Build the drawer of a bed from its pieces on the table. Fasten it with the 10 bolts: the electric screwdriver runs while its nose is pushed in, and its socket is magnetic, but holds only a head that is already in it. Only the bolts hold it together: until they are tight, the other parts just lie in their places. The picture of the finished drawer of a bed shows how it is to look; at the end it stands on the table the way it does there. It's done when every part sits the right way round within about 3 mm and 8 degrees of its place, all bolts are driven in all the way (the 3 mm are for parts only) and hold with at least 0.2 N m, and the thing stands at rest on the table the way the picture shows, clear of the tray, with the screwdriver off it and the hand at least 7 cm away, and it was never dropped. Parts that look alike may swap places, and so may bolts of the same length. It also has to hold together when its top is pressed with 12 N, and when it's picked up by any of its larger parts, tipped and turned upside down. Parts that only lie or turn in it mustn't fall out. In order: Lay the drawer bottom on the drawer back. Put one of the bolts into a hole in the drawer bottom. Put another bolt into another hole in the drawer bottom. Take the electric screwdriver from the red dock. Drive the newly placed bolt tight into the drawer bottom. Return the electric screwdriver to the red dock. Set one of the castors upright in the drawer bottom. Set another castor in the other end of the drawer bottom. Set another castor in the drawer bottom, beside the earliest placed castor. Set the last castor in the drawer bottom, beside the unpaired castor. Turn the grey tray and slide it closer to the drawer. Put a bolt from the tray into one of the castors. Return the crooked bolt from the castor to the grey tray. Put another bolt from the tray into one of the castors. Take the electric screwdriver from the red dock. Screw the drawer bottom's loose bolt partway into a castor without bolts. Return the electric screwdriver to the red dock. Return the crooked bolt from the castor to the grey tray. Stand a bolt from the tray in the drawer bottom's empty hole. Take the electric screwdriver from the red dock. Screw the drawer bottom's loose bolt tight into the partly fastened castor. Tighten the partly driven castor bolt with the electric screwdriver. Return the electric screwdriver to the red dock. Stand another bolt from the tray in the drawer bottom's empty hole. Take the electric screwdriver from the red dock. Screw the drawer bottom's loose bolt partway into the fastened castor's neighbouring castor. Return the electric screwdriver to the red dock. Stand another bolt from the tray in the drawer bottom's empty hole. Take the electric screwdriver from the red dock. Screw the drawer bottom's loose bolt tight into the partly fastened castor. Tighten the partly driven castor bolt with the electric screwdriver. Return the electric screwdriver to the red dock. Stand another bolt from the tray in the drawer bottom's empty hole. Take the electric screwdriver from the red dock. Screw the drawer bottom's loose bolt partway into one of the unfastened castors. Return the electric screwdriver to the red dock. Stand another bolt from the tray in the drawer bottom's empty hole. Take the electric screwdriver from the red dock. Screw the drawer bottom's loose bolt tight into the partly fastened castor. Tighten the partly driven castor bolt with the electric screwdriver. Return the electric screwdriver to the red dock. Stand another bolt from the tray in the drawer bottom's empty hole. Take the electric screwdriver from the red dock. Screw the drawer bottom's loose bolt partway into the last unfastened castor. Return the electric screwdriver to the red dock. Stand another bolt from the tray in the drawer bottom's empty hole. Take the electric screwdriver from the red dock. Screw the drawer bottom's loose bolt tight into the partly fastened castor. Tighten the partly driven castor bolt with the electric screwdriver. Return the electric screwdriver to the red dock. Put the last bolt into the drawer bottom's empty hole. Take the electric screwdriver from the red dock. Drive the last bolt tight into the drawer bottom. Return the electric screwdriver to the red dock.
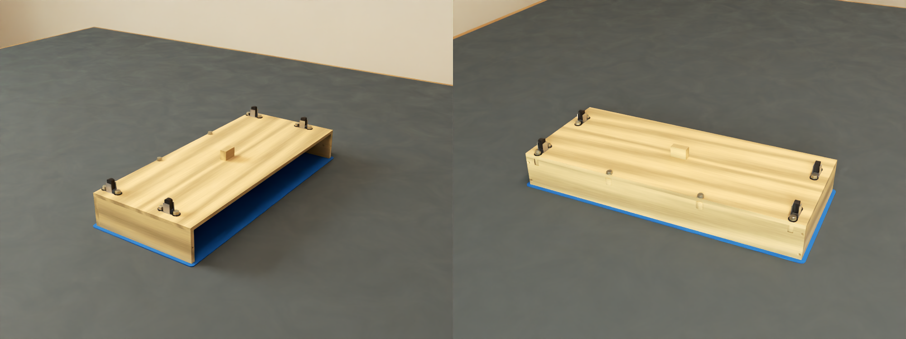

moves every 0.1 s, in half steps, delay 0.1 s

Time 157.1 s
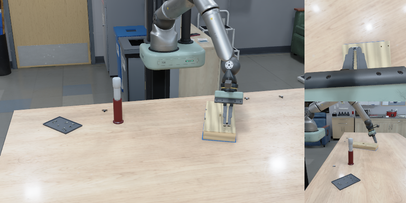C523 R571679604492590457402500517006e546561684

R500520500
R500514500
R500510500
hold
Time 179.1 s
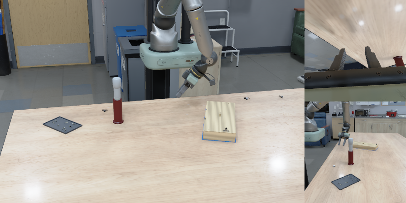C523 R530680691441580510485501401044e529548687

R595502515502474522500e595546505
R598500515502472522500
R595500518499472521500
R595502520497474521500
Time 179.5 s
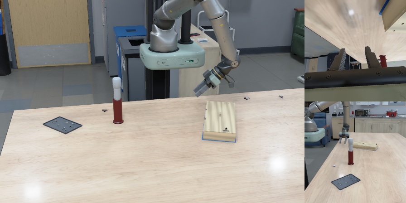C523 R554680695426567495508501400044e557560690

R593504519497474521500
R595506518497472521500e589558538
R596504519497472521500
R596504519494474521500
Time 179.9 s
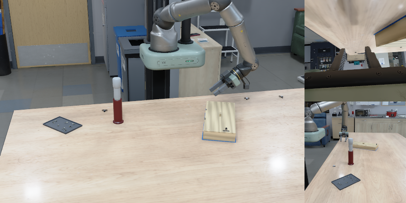C523 R572681699420556479525501403044e572569697

R593506519494476518500
R586508517494480515500
R575510513495486509500
R561512512498492504500e530542530
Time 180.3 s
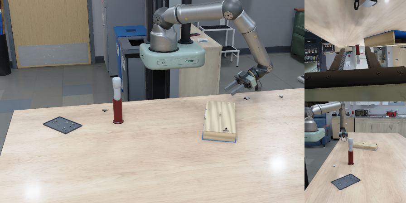C523 R594682703418543463541501409044e591584712

R542514507498496501500
R525514502
R511508501
hold
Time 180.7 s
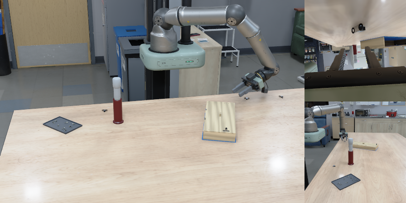C523 R601685704418543462543501410044e594590715

hold
R500500500
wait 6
B500501500
B500509500
B500521500
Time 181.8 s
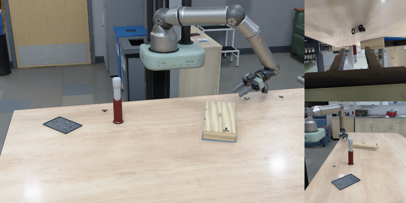C523 R601685704418543462543501410044e594589715

B500533500
B500544500
B500553500
B500559500
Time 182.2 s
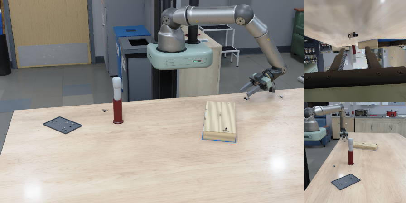C523 R617685707418543461543501410044e613589718

B500561499
B500561499
B500559500
B500555500
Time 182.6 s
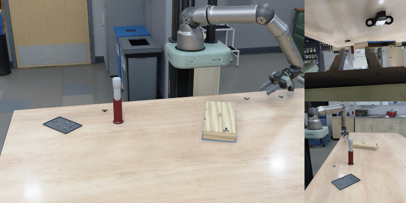C523 R640685712418543462543501410044e633589722

B500547500
B500536500
B500524500
B499512500
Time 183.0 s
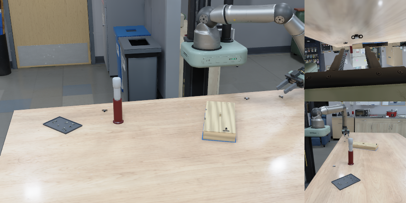C523 R663685716418543462543501410044e656589726

hold
hold
hold
hold
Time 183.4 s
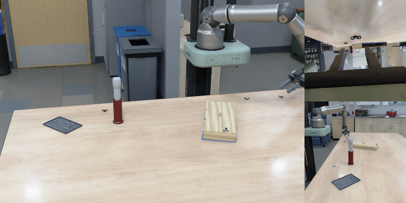C523 R664685716418543462543501410044e657589727

hold
hold
hold
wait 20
R499504498500498500476
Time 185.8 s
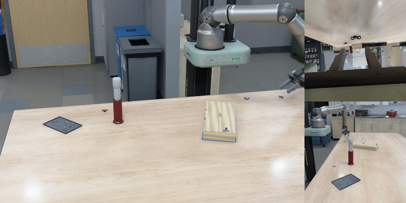C523 R664685716418543462543501410044e657589727

R492510494500492500500
R488516492500488500500
R489518493500486500500
R491518495500488500500
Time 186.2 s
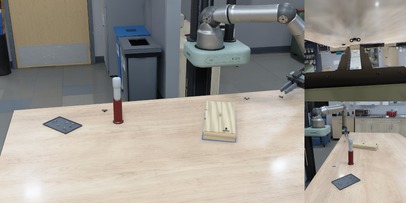C523 R662687715421543456548501413020e657590727

R495518497
R499518498500498500500
R502514499
R502508499
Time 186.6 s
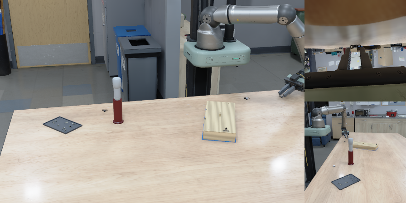C523 R661691714423543453552501415020e658592727

R500504500
hold
R500502500500500500480
hold
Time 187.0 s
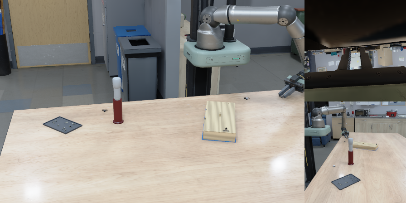C523 R661692714423542453552501415015e658593728

hold
R500502500
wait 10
R495490497
R489474493502498499500
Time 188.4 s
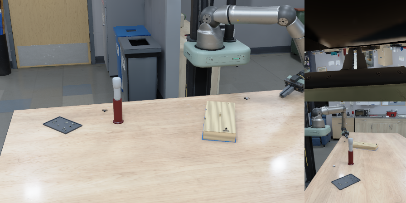C523 R661691714423542453552501415006e658592727

R476464486505494493500
R461466481510490484500
R450474477513488479500e443416456
R450480474517486476500
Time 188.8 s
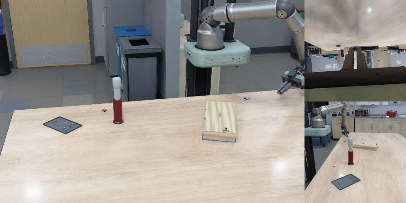C523 R655685711430551451557500418006e649576721

R453484474519486476500
R452486477519486476500
R452490477521484478500
R451490475521484478500
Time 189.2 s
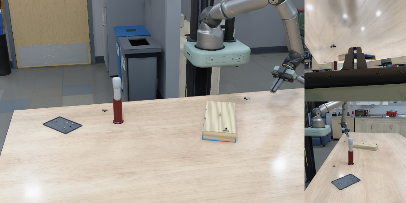C523 R644681705446569452567500425006e634560713

R451490475522484477500
R451490475523484478500
R451490475522484479500e403450479
R454492476523484481500
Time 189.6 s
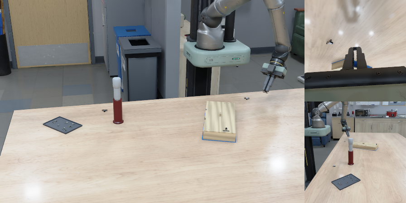C523 R634679700465584460576501434006e614547708

R454492476525484480500
R453492474525484480500
R451492473524484482500
R451494473526484484500
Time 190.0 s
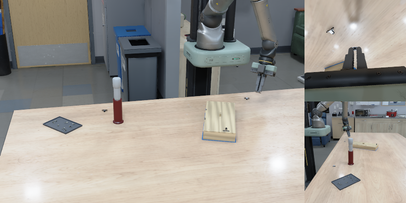C523 R623678694482595473583500445006e593539707

R451494475527484486500
R450494474527484486500
R452494470527484486500e382516489
R452494470527484486500
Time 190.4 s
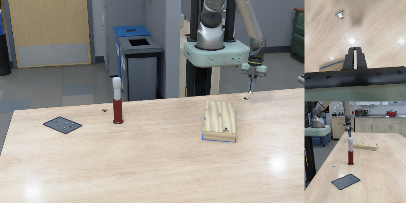C523 R612676688495600492589501455006e570539706

R450494471528484487500
R451496473528482487500
R453496474530482486500
R454496476530484489500
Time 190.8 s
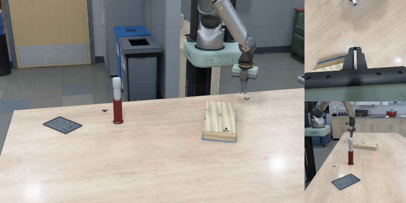C523 R603675682503599510594501465006e550547704

R456498474529484491500
R454498473528484493500
R451500473526486494500
R449502472520488496500
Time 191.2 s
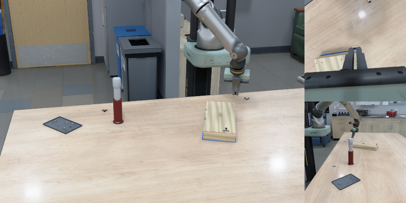C523 R591674676508593535597500478006e533563701

R458510478512492498500
R471516487504496499500
R485514491
R495508497
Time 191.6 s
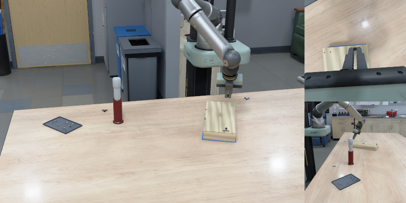C523 R584676672508590543599500483006e530568700

hold
hold
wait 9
R500502500
R500512500
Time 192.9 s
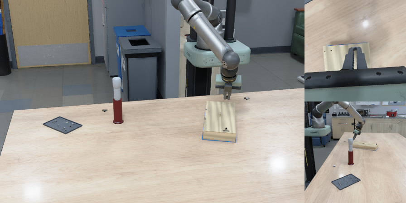C523 R583677672508590543599500483006e530569700

R502522499
R502524499
R500520500
R500514500
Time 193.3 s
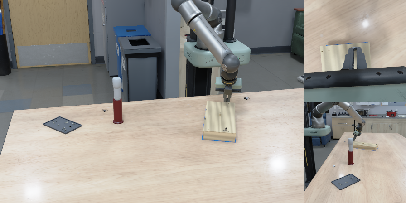C523 R584681672508590543599500483006e531572698

R500510500
hold
hold
hold
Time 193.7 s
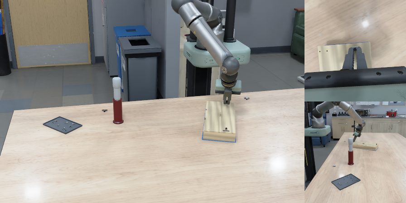C523 R583683672508590543599500483006e531572698

hold
hold
R500502500500500500528
hold
hold
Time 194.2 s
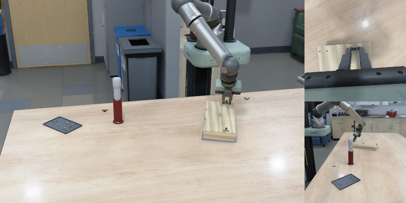C523 R584683671508590543598500483032e531572698

hold
hold
hold
hold
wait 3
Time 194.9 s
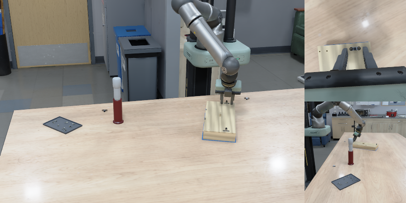C523 R584683671508590543598500483034e531572698

hold
hold
hold
hold
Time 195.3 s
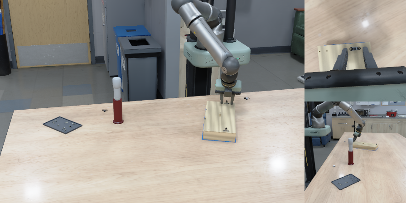C523 R584683671508590543598500483034e531572698

hold
hold
hold
hold
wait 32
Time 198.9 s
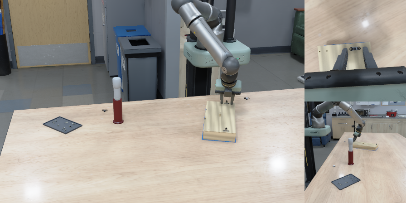C523 R584683671508590543598500483034e531572698

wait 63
R500500500
R500486500
R501468502500500500510e495484509
R517456514498500501500
R538454531493500501500
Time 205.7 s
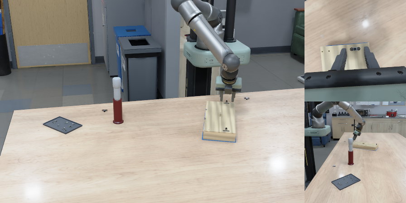C523 R585677673507590542598500483044e530568700

R558462545487500503500
R569472552483500504500
R576484557483500504500
R577490559481500502500
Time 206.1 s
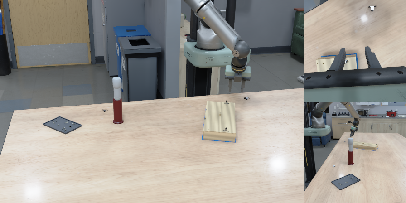C523 R599671684505595531599501483044e539555702

R576494557481500502500
R576498557483500504500e574458499
R577504559483500504500
R577508559481500502500
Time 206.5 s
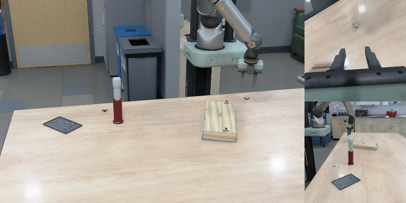C523 R616670697502598517599501483044e556545703

R576516557481500502500
R569526552483500504500
R556538542484502503500
R538546531488502502500e594512498
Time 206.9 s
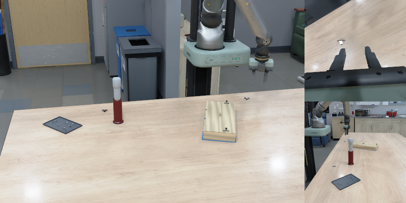C523 R631676708500600504598501483044e583540704

R521542516493500501500
R509534505
R504520502
hold
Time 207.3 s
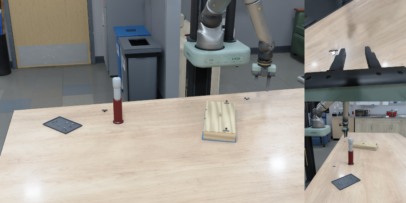C523 R634684711500600501598500483044e592544703

R500502500
R500500500
hold
B501497500
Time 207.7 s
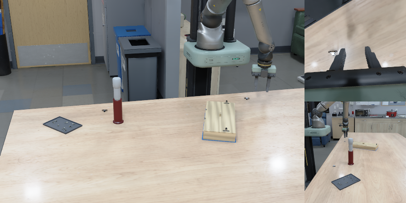C523 R634684710500600501598500483044e593545702

B501486500
B499471500
B499460500
B501461500
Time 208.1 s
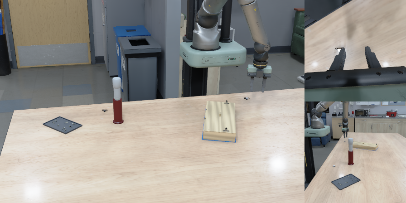C523 R623684709500600501598500483044e582545700

B501472500
B500488500
hold
hold
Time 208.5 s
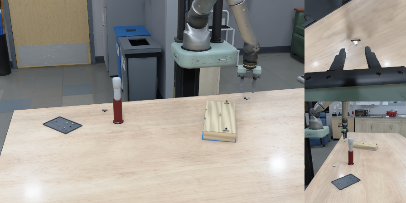C523 R616684707500600501598500483044e574545699

hold
hold
hold
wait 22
R500500500500500500476
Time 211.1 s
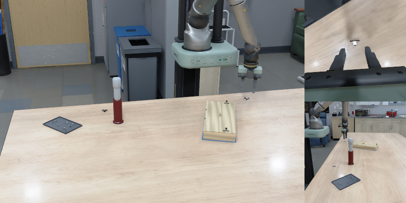C523 R616684707500600501598500483044e575545699

R500512500
R499526498
R500532497
R499530498
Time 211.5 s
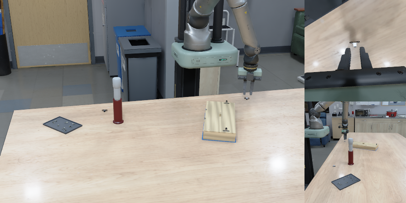C523 R616688707500600501598500483020e577548697

R497526500
R499520498
R499516498
R500512500
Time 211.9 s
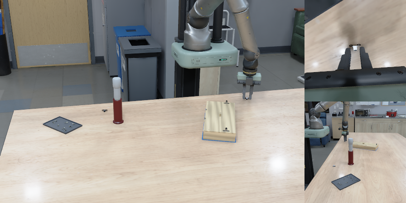C523 R616693706500600501598500482020e580552695

R501506502
hold
hold
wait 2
R500500500500500500480
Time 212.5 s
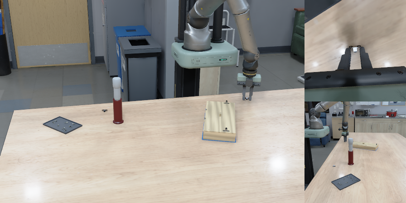C523 R616694707500600501598500482020e580553694

hold
hold
hold
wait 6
R500496503500502500500
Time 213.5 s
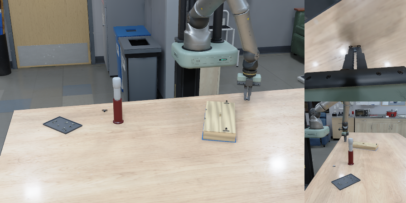C523 R616694707500600501598500482006e580553694

R498488510500506500500
R497486515500510500500
R497492518500512500500
R495498519500512500500
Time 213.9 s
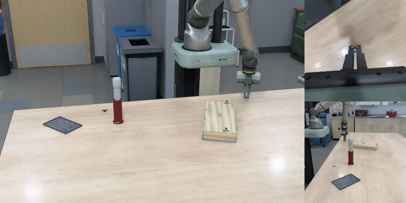C523 R615692710500600501597500476006e580550696

R497502518500512500500
R497504515500510500500
R497506513500508500500
R498508507
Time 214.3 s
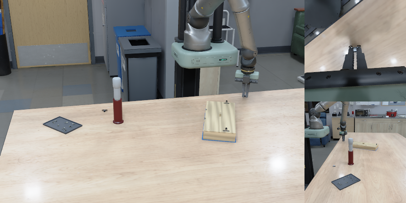C523 R615693713500600501595500468006e581551696

R500510503500502500500
R500508500
hold
hold
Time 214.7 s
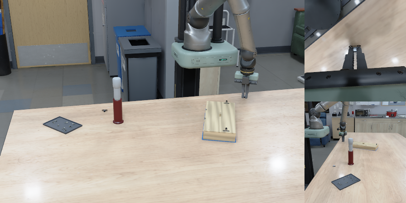C523 R615694713500600501595500468006e582552695

hold
hold
R500502500500500500514
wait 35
R500496500498502501500
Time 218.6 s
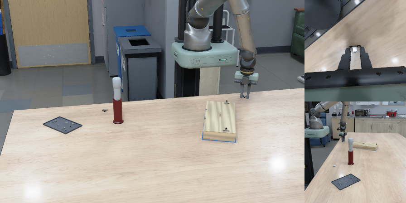C523 R615694713500600501595500468020e582553695

R500486500498504501500
R500480500496510501524
R499484498493520504500
R497494500491528505500
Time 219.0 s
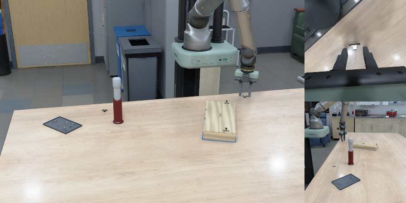C523 R614691713498600497591500459044e582550697

R497498500491532505500
R497496500489534506500
R498496501491534508500
R497498503491532508500
